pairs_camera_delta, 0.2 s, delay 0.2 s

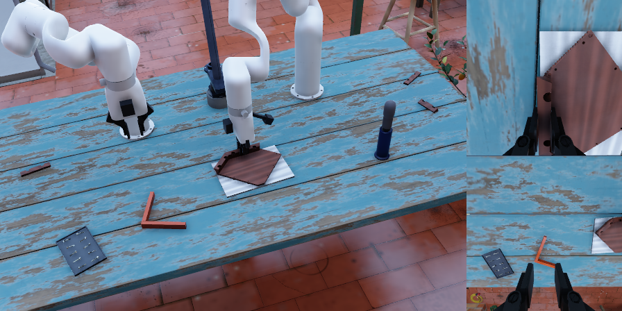R -281 -78 1398, 8 74 67, 96 -23 15, 31. L 32 -30 1632, 7 75 66, 33 61 -72, 15. Camera 1113, -7 -74 -67

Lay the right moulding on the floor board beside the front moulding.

L: position x=+0 y=-1 z=-1 rotation rx=+0.0 ry=+0.0 rz=+0.0 grip=+14
